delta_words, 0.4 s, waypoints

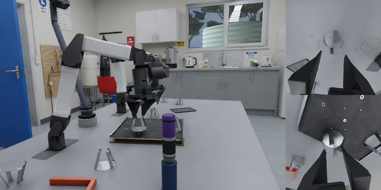R -26 232 877, 7 99 -11, 82 0 57, 43. L 51 252 1240, 5 99 12, -92 0 39, 60. Camera 344, 0 16 99, 100 3 0

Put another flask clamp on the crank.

R left 1 down 4 tipaway 0 close 10 L right 0 close 1
